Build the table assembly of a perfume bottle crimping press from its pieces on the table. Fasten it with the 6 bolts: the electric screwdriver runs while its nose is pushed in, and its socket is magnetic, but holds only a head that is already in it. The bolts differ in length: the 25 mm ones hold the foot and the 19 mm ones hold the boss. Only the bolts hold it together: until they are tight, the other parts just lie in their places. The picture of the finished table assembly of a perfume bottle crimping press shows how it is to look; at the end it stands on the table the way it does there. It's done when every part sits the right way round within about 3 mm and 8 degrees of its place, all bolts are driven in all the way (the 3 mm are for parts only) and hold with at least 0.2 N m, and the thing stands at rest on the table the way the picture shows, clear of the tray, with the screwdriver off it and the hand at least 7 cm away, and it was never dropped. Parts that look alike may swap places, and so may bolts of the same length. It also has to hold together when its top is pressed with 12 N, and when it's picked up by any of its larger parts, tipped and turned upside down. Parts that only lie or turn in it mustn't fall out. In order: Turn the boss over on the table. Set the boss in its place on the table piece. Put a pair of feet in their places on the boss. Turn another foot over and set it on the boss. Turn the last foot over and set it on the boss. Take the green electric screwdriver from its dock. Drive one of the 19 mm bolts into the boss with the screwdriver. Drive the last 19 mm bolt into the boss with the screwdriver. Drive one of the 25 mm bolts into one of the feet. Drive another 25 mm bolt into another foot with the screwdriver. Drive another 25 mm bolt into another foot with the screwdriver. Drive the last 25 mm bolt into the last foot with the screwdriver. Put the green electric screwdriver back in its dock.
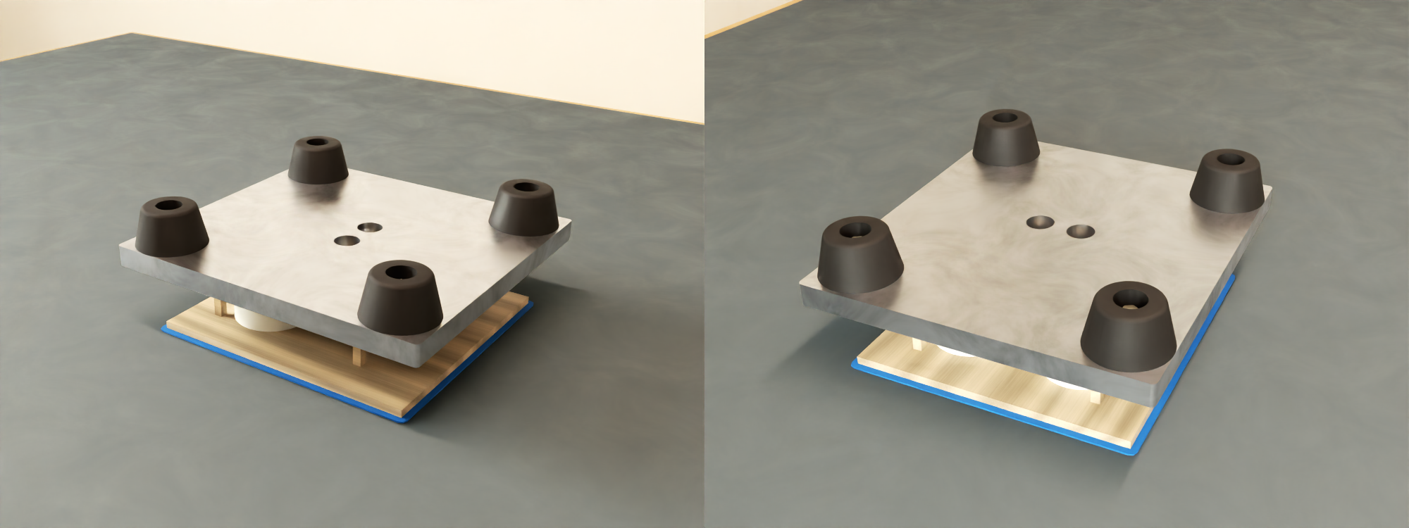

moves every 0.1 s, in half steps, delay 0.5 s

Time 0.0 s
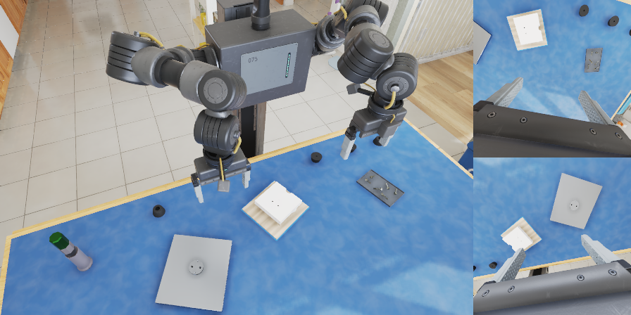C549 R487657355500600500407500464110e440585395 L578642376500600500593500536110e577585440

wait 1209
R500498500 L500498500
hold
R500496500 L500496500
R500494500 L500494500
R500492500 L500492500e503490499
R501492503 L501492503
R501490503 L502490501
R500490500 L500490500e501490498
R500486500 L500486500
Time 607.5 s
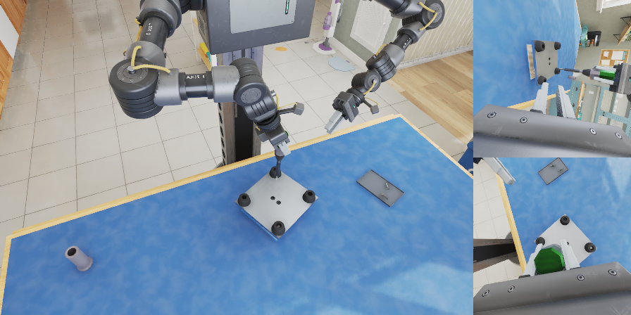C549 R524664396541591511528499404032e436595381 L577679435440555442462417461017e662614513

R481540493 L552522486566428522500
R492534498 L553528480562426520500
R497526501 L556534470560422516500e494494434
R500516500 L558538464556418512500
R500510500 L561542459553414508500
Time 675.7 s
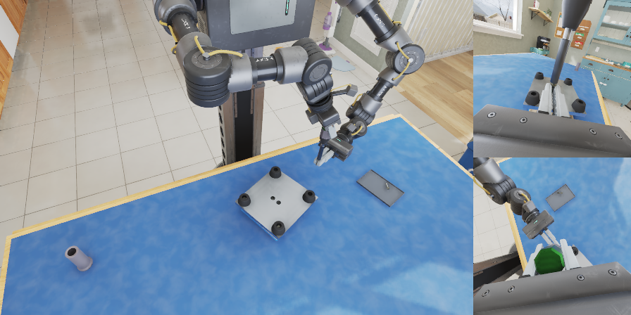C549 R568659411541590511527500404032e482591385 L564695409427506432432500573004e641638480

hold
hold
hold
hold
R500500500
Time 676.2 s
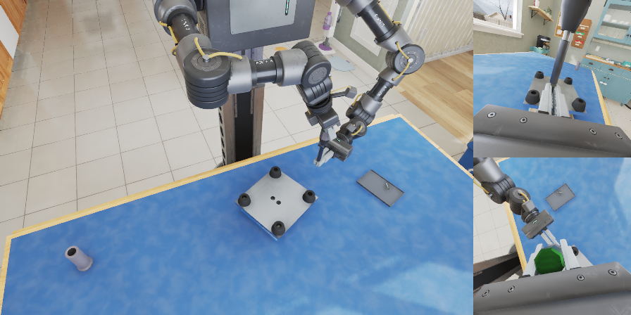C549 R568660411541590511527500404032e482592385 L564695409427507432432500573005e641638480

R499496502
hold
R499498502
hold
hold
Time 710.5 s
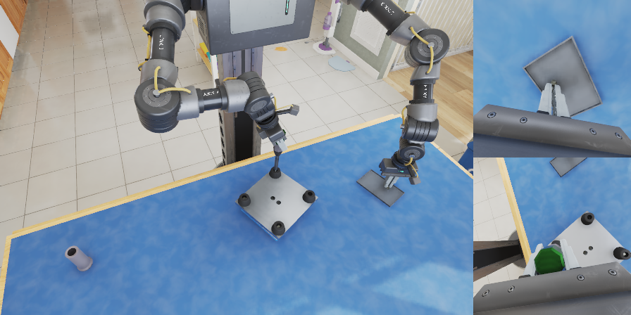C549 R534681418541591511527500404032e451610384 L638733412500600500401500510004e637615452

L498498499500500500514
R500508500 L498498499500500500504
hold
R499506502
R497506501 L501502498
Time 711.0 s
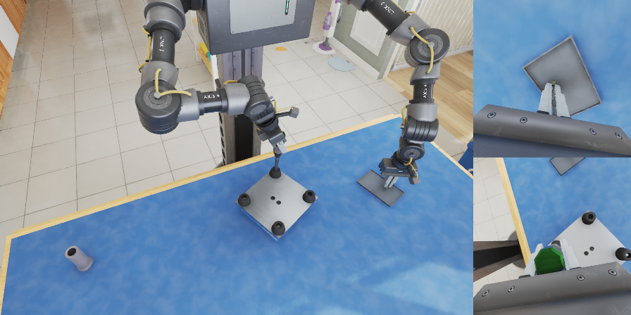C549 R534683418541591511527500404032e451612384 L638733412500600500401500510004e637615452

hold
R497508498 L498504499
L500504500
R499508497 L500504500
L501502498
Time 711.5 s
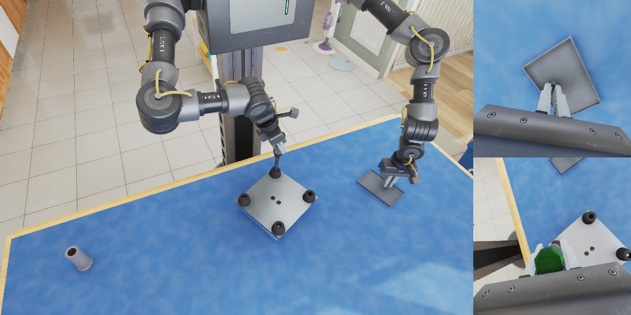C549 R534684418540591511527500404032e451612384 L638732412500600500401500510007e637615452

L500500496
hold
L499498495
hold
R500506500 L499500497500500500503
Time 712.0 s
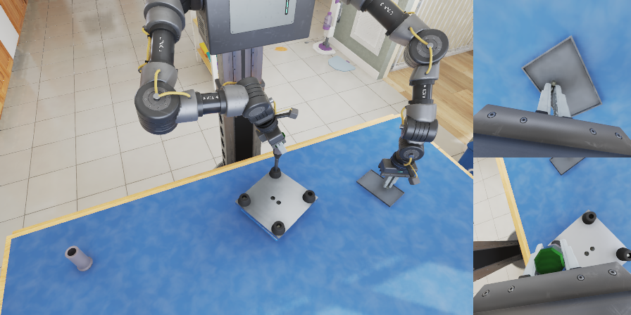C549 R534684418541591512527500404032e450612385 L638733412500600500401500510007e637616452

R500508500 L501500498502500501503
L500500500502500501503
L500500500500500500497
R498506499
hold
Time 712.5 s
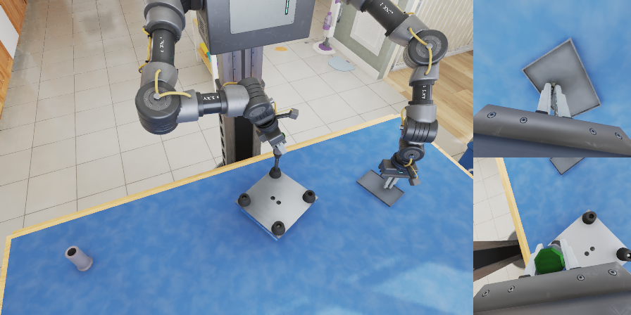C549 R534684418541591512527500404032e450612385 L638733411500600500401500510007e636616451

L501500498500498500497
hold
hold
R498506499 L500500500500500500508
hold
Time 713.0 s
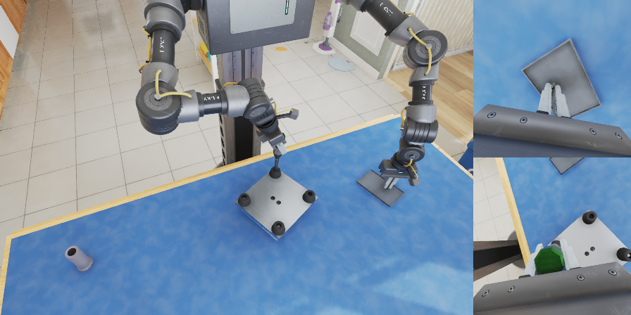C549 R534684418541591512527500404032e450613385 L638733411500600500401500510005e636616451

R498506499
hold
R499506502
hold
hold
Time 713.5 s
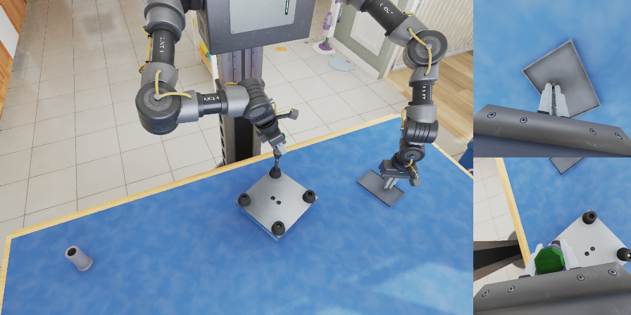C549 R534685418541591512527500404032e450613385 L638733411500600500400500509004e636616451

hold
R500506500
hold
R500508500
hold
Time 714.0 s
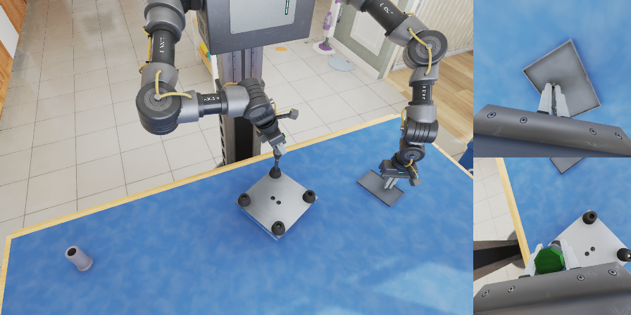C549 R534685418540591512528500404033e451613385 L638733411500600500400500509004e636616451

hold
hold
hold
hold
hold
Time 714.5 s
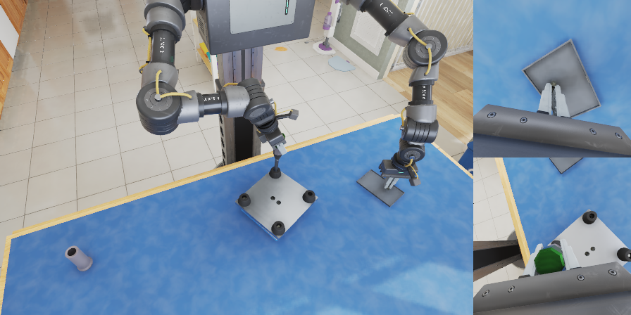C549 R534685418540591511527500404033e451613385 L638733411500600500400500509004e636616451

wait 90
R498504499 L500496500
R498500499 L501488498
R498494499 L498476496500502500500
R500486500 L492464498499502502500
R500472500 L481456501493506508500
R498454499 L464452502485510514500
R504444500 L437454501473516523500
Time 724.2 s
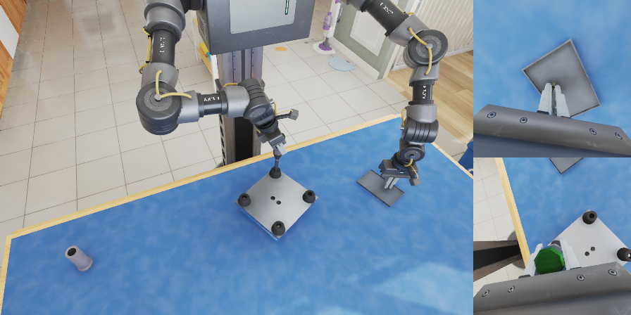C549 R534685418541591512527500404033e450613385 L638732411500600500400500509004e637615451

R515440497e522448485 L410456499462522534500
R532438493 L393458498453528537500
R550438490 L384460497446530541500
R567442488 L382460496442528540500
R579442488 L384458497438526538500
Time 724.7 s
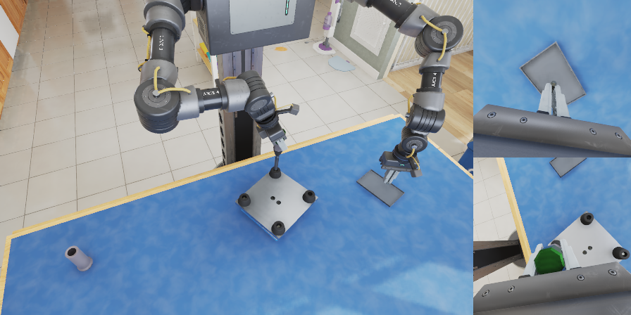C549 R534677418541591511527500404033e452607383 L631722411491599490402493517004e647606458

R581442487 L383456495436524535500
R581440487 L385454491434522534500
R574446488 L387452492433518533500
R564454486499500497500 L390452499432516530500e462582522
R548468489 L399454504434512526500
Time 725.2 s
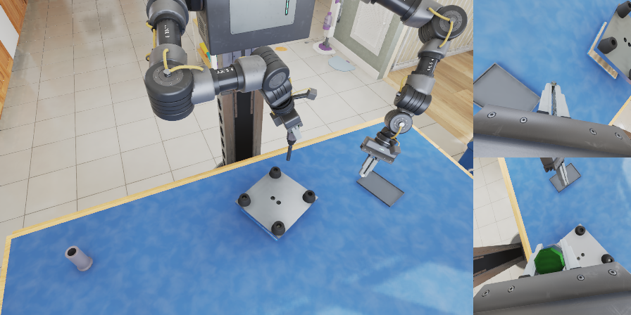C549 R550661415540591512527500404033e465595381 L600710410451574453417477550004e656611477

R535482492 L407456504440508523500
R518500497 L426466504455504518500
R505514499 L451480501468502511500
R500524500 L474492501482502508500
R499524502
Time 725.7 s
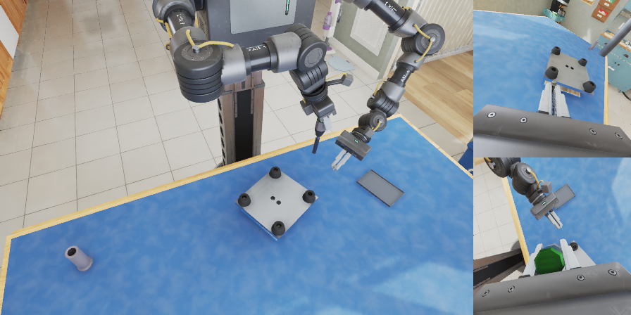C549 R565650412541591511527500404033e480585383 L575699409430530435430489570004e650629485

R499520502 L497500501
R499516502
R499508502
hold
hold
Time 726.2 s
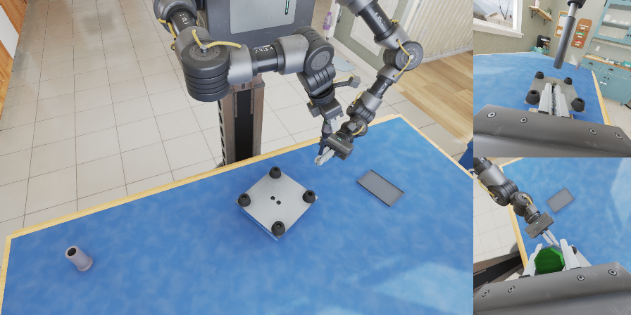C549 R568654411541590511527500404033e482588384 L564694410427506432432500573004e642639486

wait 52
R497502501
R496506502
R496508502
R499506502
R500504500
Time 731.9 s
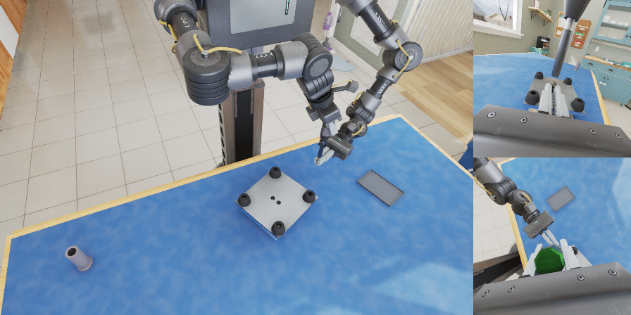C549 R568656411541590511527500404033e482590384 L564694410427506432432500573004e642640486

R500504500
R498506499
R498506499
R498506499
R498506499
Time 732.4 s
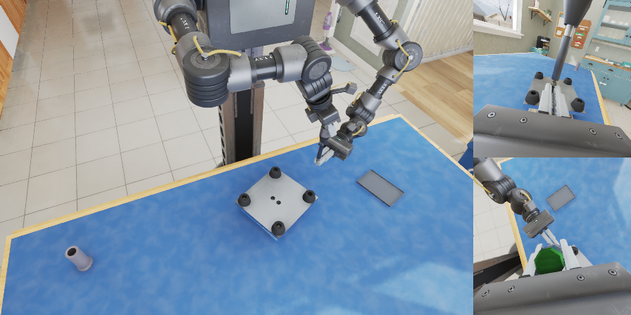C549 R567658412541590511527500404033e481591385 L564694410427506432432500573004e642640486

R499510497
R499512497e502500501
hold
R498508499
L499494502497500501500
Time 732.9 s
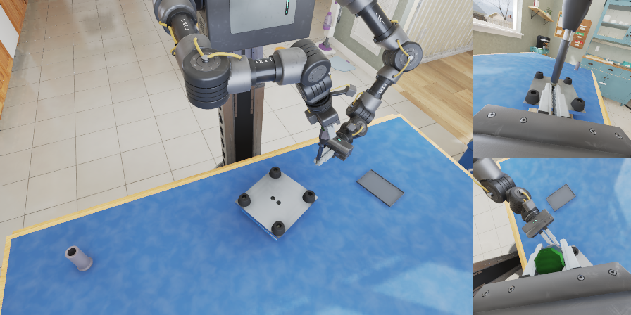C549 R567660411541590512527500404033e481592385 L564695410427507432432500573004e642640486

hold
hold
hold
R498500499
R497498501
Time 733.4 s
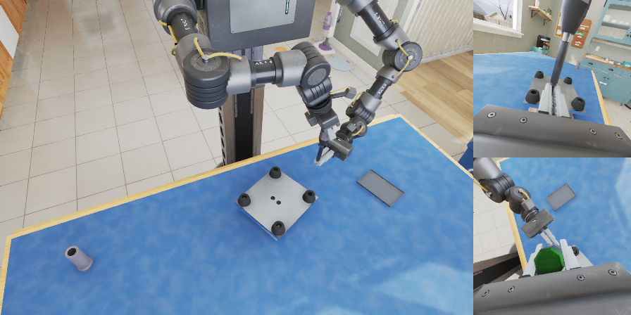C549 R567661411541590512527500404032e481592385 L564695410427507432432500573004e642639486

R497496501
hold
hold
hold
hold
hold
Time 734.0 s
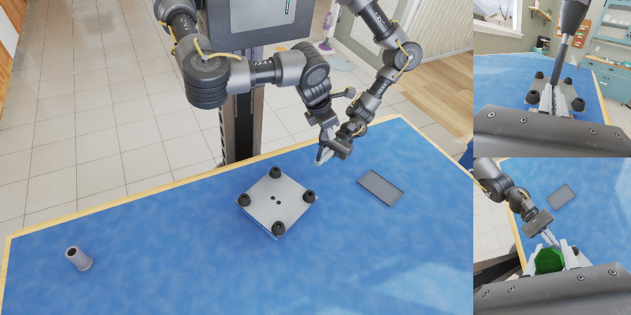C549 R567660411541590512527500404032e481592385 L564694410427506432432500573004e642639486

hold
hold
hold
hold
L500498500
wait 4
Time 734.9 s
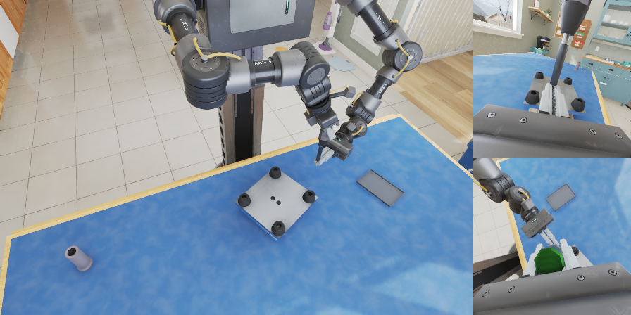C549 R567660411542590512527500404032e481592384 L564694410427506432432500573003e642639486

hold
hold
hold
hold
hold
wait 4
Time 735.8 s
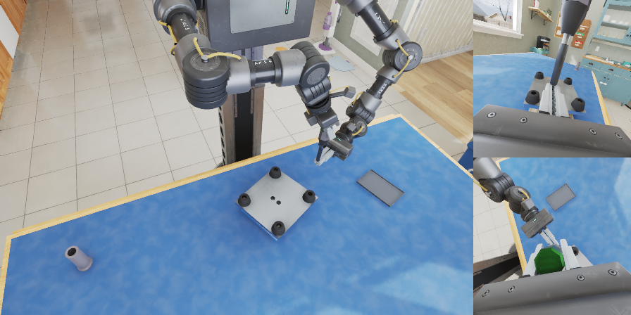C549 R567660411541590512527500404032e481592385 L564694410427506432432500573003e642639486

hold
hold
hold
hold
hold
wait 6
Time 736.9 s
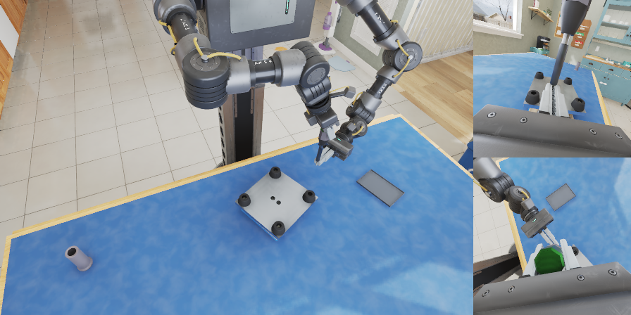C549 R567660411541590512527500404032e481592385 L564694410427506432432500573003e642639486

hold
hold
hold
hold
hold
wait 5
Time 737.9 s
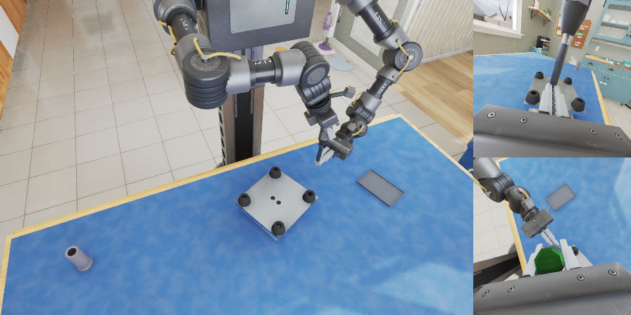C549 R567660411541590512527500404032e481592385 L564694410427506432432500573003e642639486

hold
hold
hold
hold
hold
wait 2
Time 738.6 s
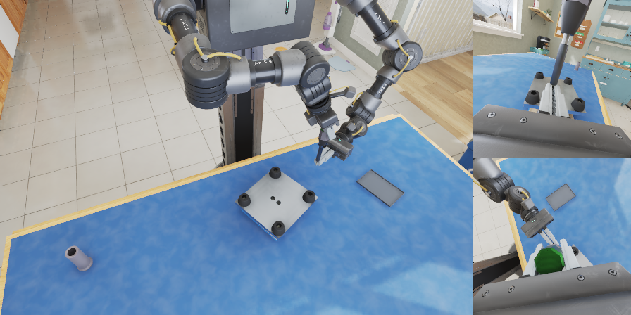C549 R567660411541590512527500404032e481592385 L564694410427506432432500573003e642639486

hold
hold
hold
hold
hold
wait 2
